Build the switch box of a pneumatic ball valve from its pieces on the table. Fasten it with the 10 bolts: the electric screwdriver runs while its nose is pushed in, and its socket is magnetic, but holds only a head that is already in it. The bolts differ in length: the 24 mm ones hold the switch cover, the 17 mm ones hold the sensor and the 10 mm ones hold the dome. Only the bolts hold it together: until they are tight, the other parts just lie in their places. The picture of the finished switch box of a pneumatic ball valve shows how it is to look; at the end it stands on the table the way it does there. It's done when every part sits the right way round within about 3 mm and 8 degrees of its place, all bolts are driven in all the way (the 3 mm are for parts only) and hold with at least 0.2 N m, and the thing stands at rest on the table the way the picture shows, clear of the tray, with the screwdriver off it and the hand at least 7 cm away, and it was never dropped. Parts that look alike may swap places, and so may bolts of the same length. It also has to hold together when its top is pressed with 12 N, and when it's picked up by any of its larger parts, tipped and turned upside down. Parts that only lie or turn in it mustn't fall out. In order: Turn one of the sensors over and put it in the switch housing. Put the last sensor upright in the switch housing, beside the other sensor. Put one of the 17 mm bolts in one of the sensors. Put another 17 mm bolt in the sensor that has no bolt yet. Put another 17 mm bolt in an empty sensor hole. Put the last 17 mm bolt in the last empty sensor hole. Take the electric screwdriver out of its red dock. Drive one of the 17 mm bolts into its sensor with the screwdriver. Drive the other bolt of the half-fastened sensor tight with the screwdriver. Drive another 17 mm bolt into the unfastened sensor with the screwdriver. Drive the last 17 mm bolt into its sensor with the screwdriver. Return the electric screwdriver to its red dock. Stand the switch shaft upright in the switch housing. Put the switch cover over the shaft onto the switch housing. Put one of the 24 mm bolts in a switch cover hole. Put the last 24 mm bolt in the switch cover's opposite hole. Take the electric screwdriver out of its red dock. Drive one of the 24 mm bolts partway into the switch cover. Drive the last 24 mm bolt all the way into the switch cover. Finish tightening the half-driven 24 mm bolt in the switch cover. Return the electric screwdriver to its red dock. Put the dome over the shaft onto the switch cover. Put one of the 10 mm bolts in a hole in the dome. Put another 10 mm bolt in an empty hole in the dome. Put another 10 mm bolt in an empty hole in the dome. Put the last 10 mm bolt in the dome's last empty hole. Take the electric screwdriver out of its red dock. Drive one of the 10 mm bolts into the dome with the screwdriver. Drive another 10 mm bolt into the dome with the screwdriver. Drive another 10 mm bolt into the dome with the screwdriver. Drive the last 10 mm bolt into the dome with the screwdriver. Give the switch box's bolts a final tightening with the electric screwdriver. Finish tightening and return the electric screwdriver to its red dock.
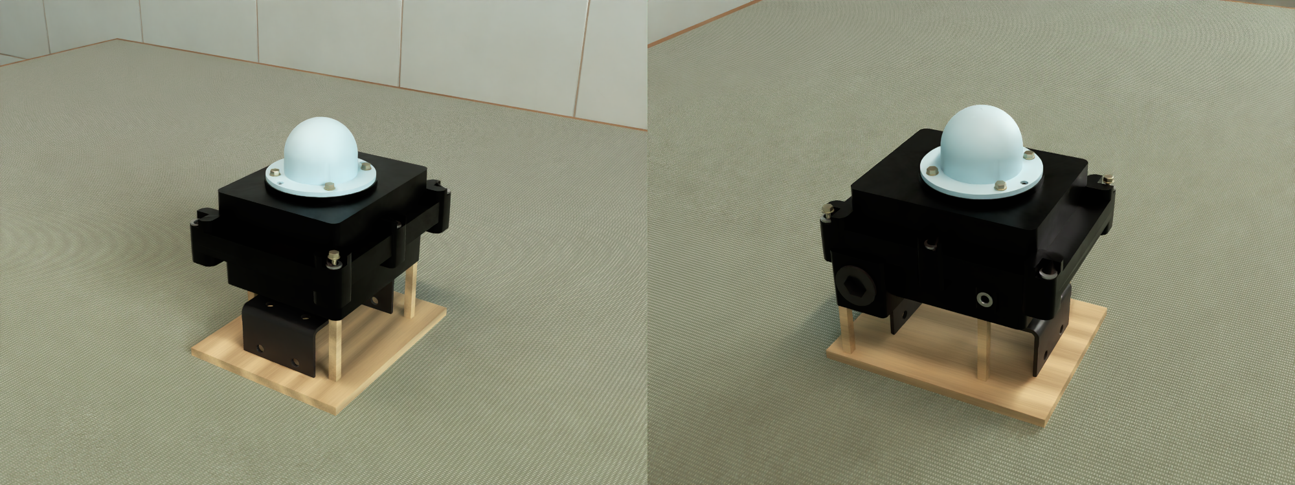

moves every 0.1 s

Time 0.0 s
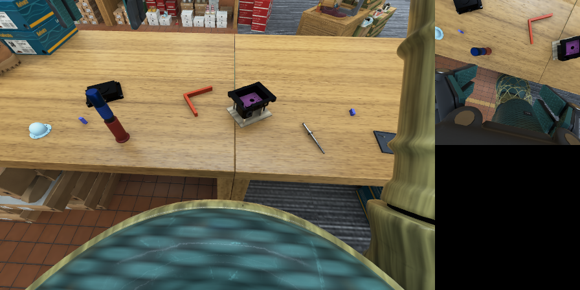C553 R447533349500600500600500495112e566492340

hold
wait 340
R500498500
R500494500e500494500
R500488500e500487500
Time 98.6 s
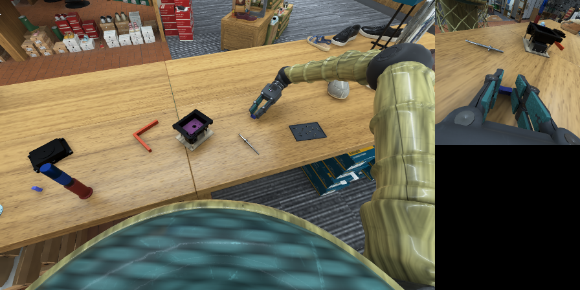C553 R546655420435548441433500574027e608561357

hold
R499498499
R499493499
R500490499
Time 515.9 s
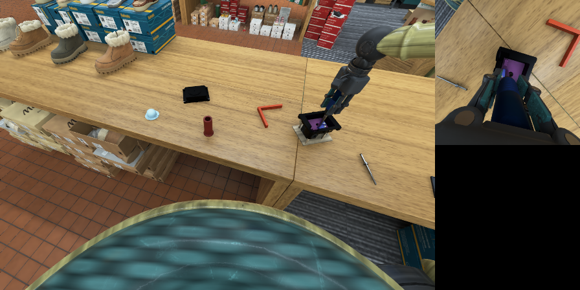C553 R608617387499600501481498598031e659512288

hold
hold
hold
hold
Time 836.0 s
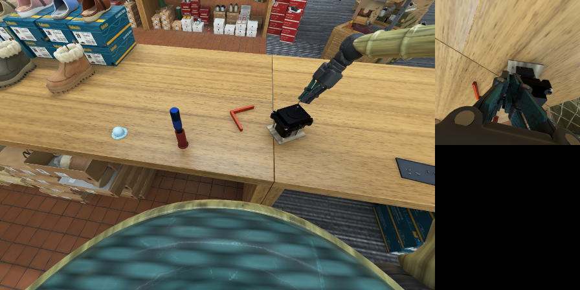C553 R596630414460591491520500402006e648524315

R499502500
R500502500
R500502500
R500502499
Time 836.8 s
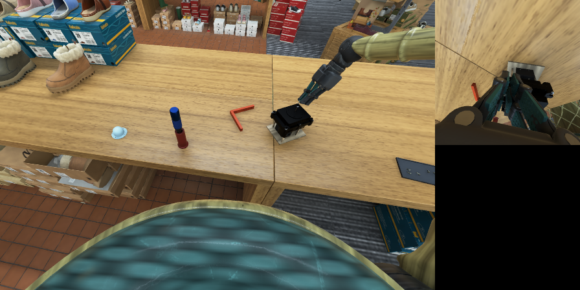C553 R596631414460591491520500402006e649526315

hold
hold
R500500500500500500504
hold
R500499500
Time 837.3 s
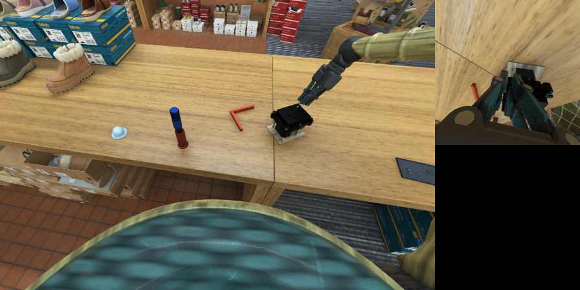C553 R596632414460591491520500402010e649526315

R502493500
R504487501
R506484502
R506486502
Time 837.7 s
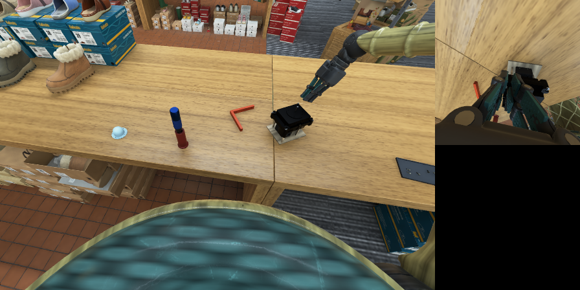C553 R598626415460591492520500402010e649524314

R503492501
hold
hold
hold
R500499500
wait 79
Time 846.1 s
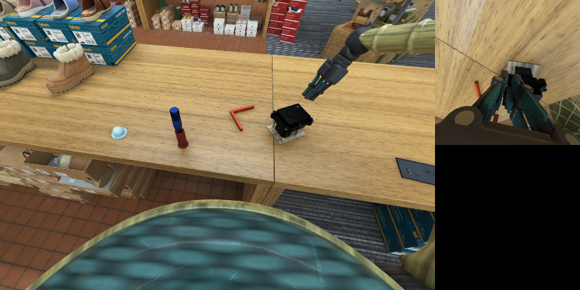C553 R599625415460591491520500402010e649523313

R499492500
R499480500
R499475499e501492493
R499478499
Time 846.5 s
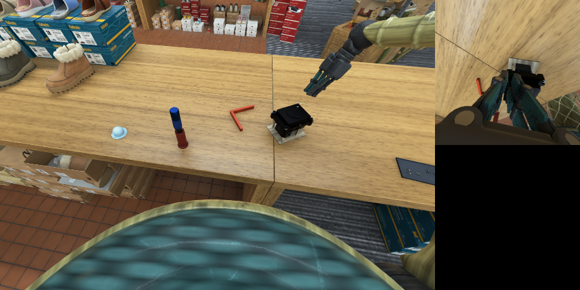C553 R599619415460591492520500402010e649521311

R499487500
hold
hold
hold
hold
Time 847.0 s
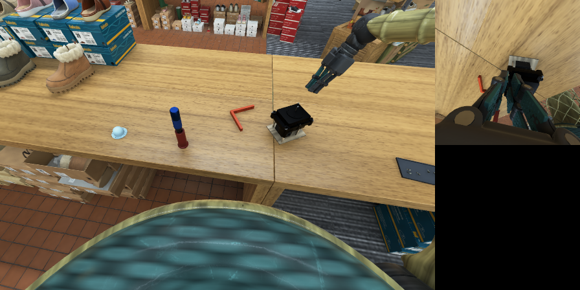C553 R599615415460591491520500402010e649520311

R501499499 B501500497
R507499495500502500500 B503500485
R522500488500504500500 B507500467
R538500478500506500500e523505469 B511500451
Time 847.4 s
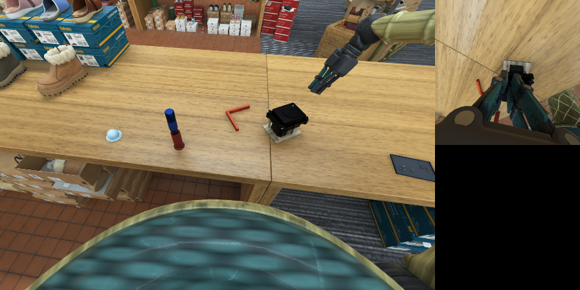C553 R603615412460592493518500402010e652519307

R543500474500506500500 B512499441
R535500477500505500500 B513499438
R518498486500503500500 B512499445
R496499501500500500500 B509500458
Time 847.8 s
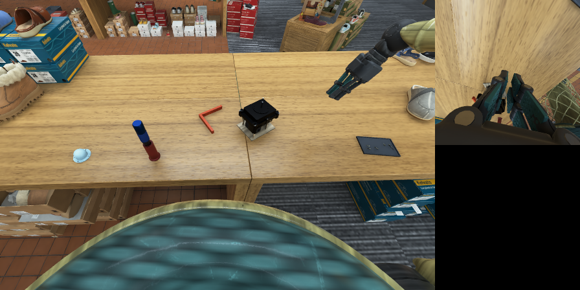C553 R617615404459591496510500401010e659521295

R475499515500497499500e489498520 B505500475
R459498524499494499500
R453498524500493499500
R460499519500495499500
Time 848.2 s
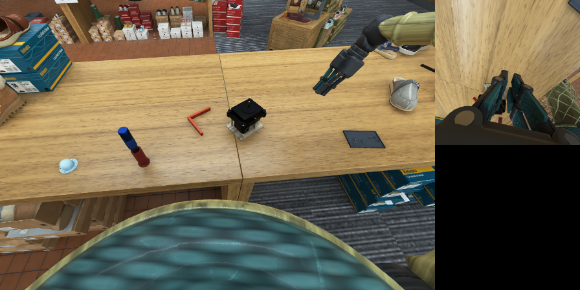C553 R604616411459591493516500401010e647519307

R475499511500497499500e491504514
R489500506
R500502502
hold
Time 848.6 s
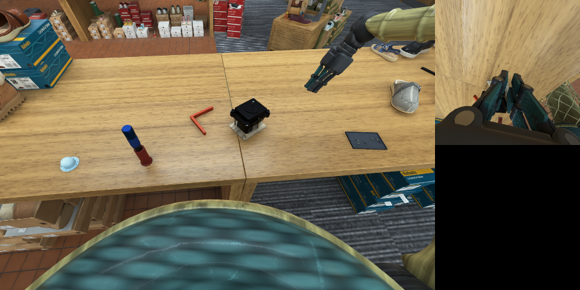C553 R598615415461592491520499402010e649519311

R504501499
hold
hold
R498500500
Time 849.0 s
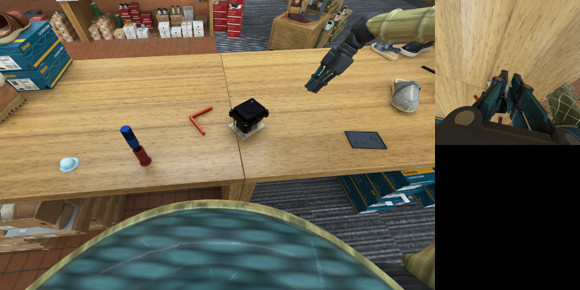C553 R598615415460591492520500402010e648519311

hold
hold
hold
hold
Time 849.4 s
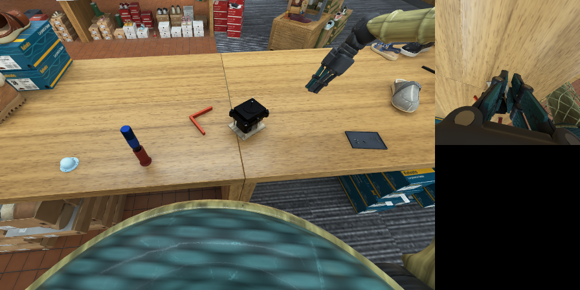C553 R599616415460591492520500402010e648519311

hold
hold
hold
hold
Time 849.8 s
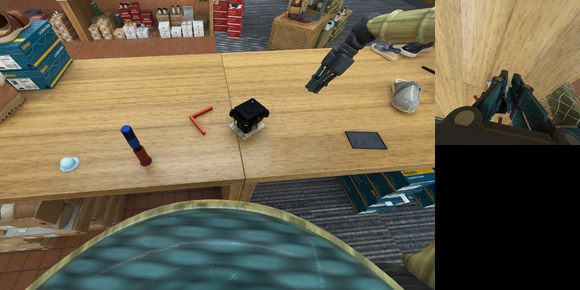C553 R599615415460591492520500402010e649519311

hold
hold
hold
hold
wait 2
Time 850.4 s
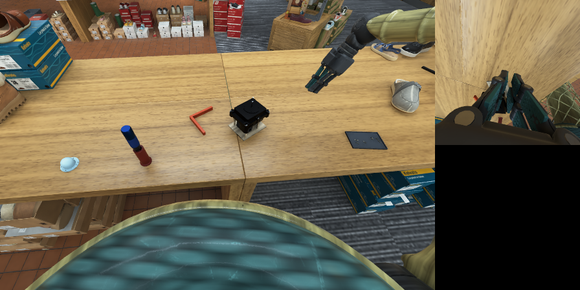C553 R599615415460591492520500402010e649519311

hold
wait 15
R499499500500500500503
R505497496500503498500
R514494491501507495495
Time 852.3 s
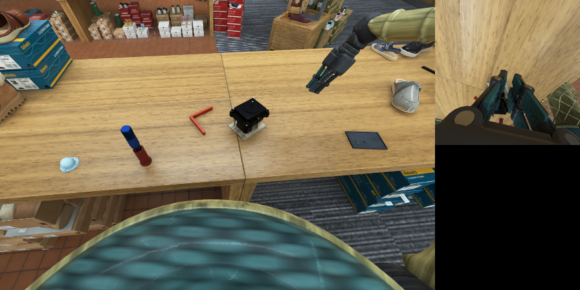C553 R601615414462592493517499401013e649519309

R526492486501512490500
R535492481501517486500e502473473
R541499479500520483500
R542508479499521483500e492472484
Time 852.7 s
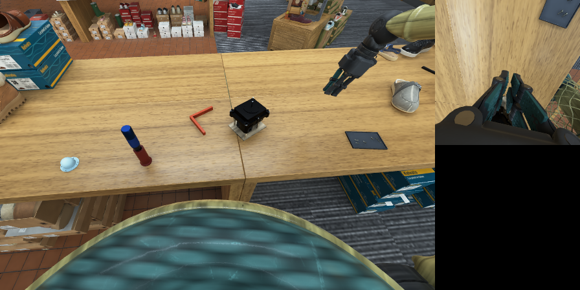C553 R616614406481598501491500400009e650508299

R542515480497521482500
R540518480496520483500e479475503
R539519480494520483500
R540519479493521483500e474482516
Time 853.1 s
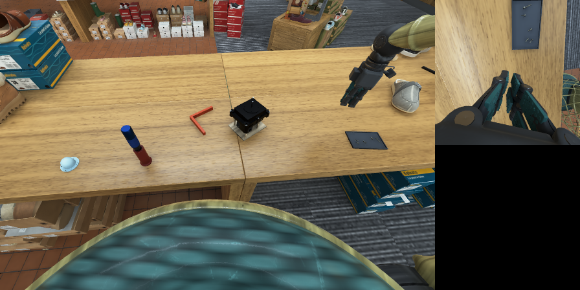C553 R632620399502600499465499406009e642498299

R539518480492521484500
R538517481491520485500
R537517482490520485500e473500531
R535519483489520485500
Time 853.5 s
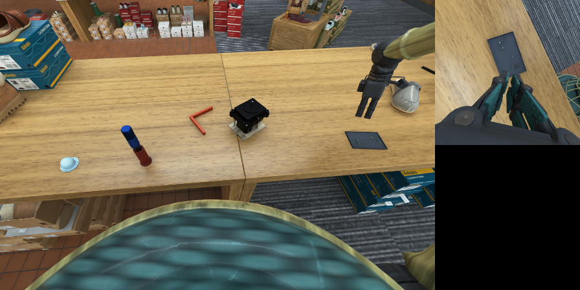C553 R651629389523595480435499424009e632495309

R536520483488521487500e481516535
R538519485487521488500
R539519485486520489500e492532535
R539520486485520490500
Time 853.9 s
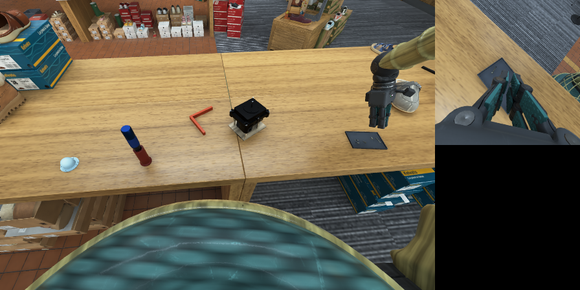C553 R667637383527585454415499448009e626504323

R537521487486519492500
R533521488488516493500e504544524
R522519491492511495500
R510516495496505498500
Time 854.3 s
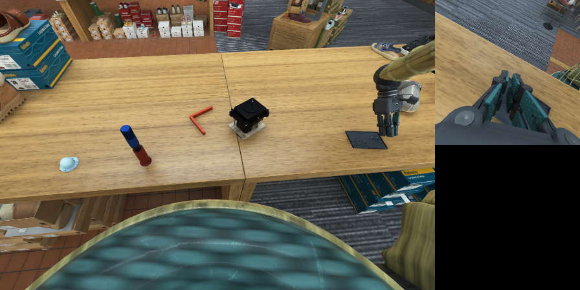C553 R679646378522574437406500467009e627521333

R502510499
R499504500
hold
hold
hold
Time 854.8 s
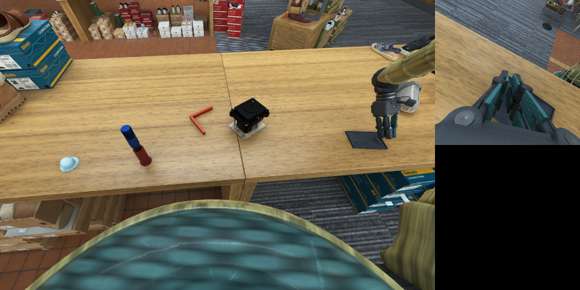C553 R679648378522574436406500467009e628524335

hold
hold
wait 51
R499499500500500500505
R500495500
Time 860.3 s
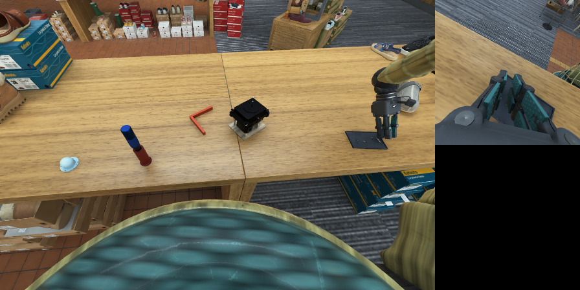C553 R679648378522574436406500467014e628524335

R502491500500500500497
R501495499
R500504499
R500507500
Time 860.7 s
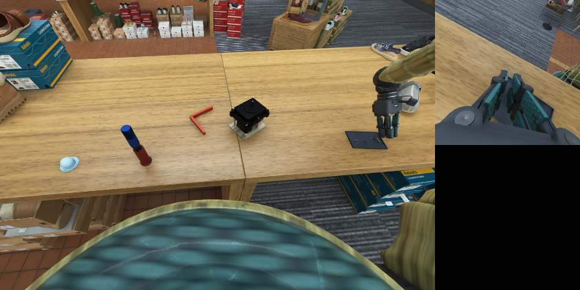C553 R680647378522574436406500467011e628524335

hold
hold
hold
hold
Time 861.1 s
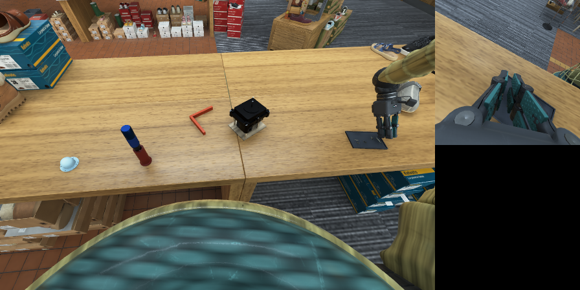C553 R680648379522574436406500467011e628525335

hold
hold
hold
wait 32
R499501501496500498500
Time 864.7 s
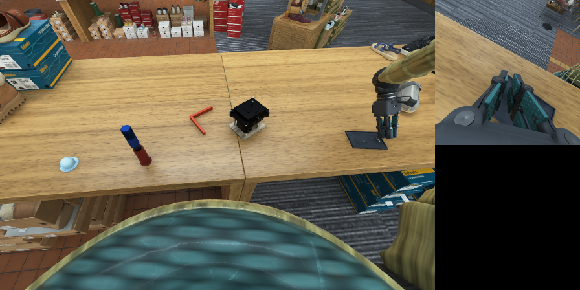C553 R680648379522574436406500467011e627524335

R498503504490500496500
R497505507485500495500e483532526
R497506508483500494500
R498505506485500494500
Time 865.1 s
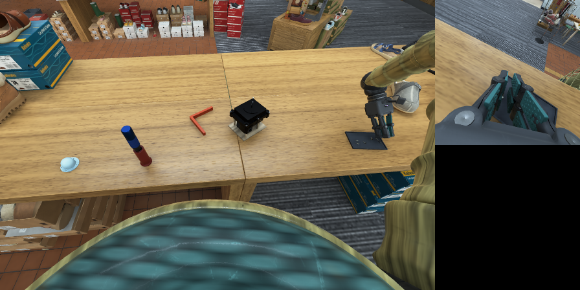C553 R679650381526559424405500467011e621537345

R497504504488499495500
R498502503492499497500
hold
hold
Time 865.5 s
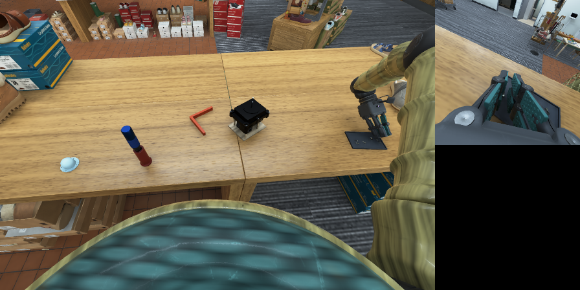C553 R679652382529548417406500467011e616547350

R499499499
hold
hold
R500501500
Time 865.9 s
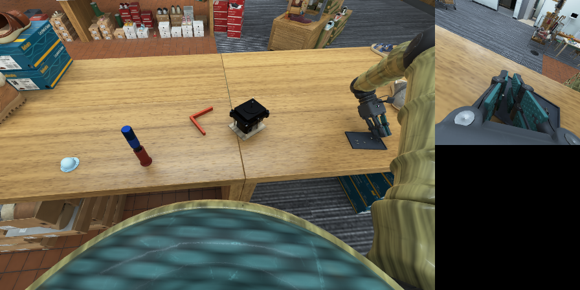C553 R679652382529548417406500467011e616546350

R500502499
R499503499
R499503499
R500503500
